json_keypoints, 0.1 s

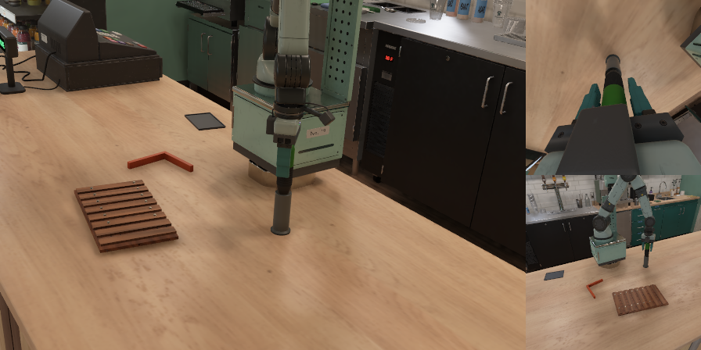R 199 258 167, -1 0 -100, -71 -70 0, 52. Camera 1018 1282 736, -54 -73 -41, -82 57 6
{"arm": {"points": [199.3, 258.0, 287.2, 224.2, 283.1, 167.0, 173.1, 232.6, 167.4]}}

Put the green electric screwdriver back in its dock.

{"arm": {"points": [199.0, 258.3, 286.9, 227.0, 286.3, 166.7, 170.0, 229.8, 167.1]}}
